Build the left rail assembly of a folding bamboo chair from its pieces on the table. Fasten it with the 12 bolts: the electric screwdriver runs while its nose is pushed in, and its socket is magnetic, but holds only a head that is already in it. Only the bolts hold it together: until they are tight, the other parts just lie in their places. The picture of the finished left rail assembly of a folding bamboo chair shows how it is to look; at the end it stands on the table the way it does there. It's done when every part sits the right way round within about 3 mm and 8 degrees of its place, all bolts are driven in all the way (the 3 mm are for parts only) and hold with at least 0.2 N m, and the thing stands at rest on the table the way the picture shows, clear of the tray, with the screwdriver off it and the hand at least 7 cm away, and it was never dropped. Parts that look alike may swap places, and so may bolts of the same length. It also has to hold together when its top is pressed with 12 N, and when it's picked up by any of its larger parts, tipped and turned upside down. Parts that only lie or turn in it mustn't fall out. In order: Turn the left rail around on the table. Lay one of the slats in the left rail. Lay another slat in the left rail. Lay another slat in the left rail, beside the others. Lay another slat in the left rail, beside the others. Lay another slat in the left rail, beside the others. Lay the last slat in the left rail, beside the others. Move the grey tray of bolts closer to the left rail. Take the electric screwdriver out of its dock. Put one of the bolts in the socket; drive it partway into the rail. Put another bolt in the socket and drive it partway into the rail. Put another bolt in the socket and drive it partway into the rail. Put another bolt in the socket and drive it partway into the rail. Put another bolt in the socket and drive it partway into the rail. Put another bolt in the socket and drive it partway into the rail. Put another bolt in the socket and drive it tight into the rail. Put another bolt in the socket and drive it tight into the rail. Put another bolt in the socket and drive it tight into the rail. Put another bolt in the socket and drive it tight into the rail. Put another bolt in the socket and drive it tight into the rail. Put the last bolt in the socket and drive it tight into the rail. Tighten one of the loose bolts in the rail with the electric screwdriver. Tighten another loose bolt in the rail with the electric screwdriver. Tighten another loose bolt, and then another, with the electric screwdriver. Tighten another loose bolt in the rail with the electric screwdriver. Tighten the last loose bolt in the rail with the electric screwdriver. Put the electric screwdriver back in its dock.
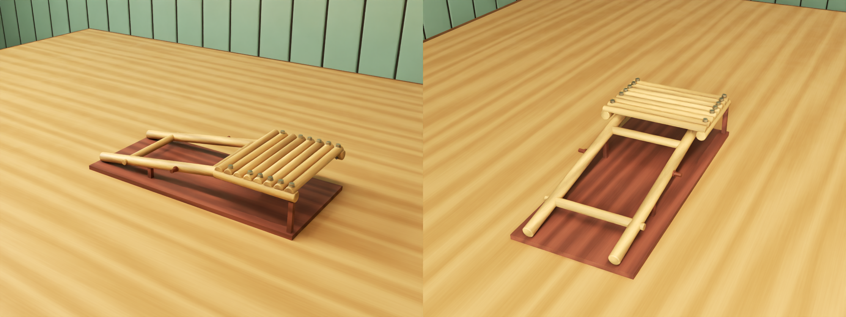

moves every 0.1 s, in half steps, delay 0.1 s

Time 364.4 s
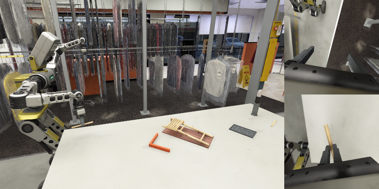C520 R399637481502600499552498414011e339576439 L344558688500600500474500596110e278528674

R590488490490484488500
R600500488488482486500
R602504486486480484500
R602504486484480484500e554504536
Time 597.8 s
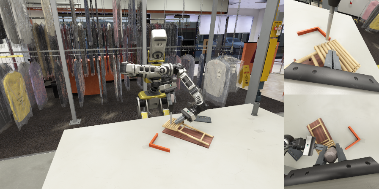C520 R549599477525592470422501437027e472551528 L557641487414547479476500597002e616615570

R532448532 L530476524496500512500
R544458548 L546478542496500518500
R554470560 L556484554494500524500
R560478566 L564488564494500528500e536538572
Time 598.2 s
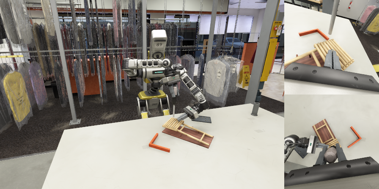C520 R558588486525592470422501437027e478544530 L565637494410538477475500597002e626620581

R560480566 L566486572494502528500
R560482562e546476512 L556484570494502524500
R558484560 L544482562496502520500
R554490556 L530482546498502514500
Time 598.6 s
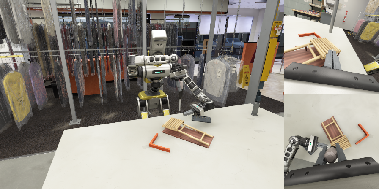C520 R569585498525592470422501437027e486540532 L577634508405521476475500597002e631625593

R548498552 L520488530498500508500
R540502542 L510494516
R534502534
R524502524e522492510
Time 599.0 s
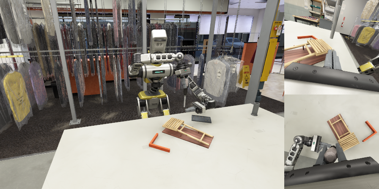C520 R580584510525592470422501437027e495538534 L582631515404514476476500597002e634626601

R514502516
R506500508
hold
hold
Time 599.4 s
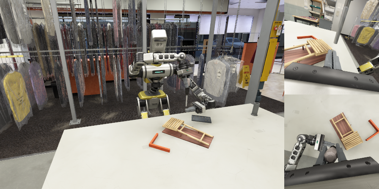C520 R584584514525592470422501437027e498537536 L582631515404514476476500597002e634626601

hold
hold
hold
hold
hold
R500498500
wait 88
R500504500
R500512500
R498518498
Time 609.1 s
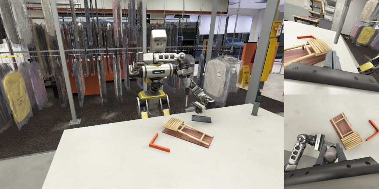C520 R584585514525592470422501437027e498537536 L582631515404514476476500597002e634626601

R498522498
R500520498
R500514500
R500510500
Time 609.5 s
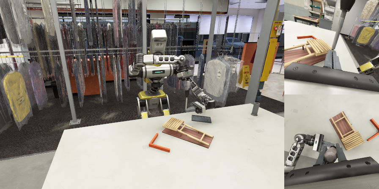C520 R584590513525592470422501437027e498539534 L582631515404514476476500597002e634626601

R500508500
R500510500
R500512500
R498512500
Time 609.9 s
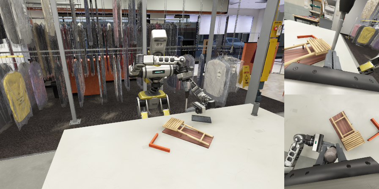C520 R584591513525592470422501437027e498540534 L582632515404515476476500597002e634626601

R498512500
hold
R500506500
R500500500
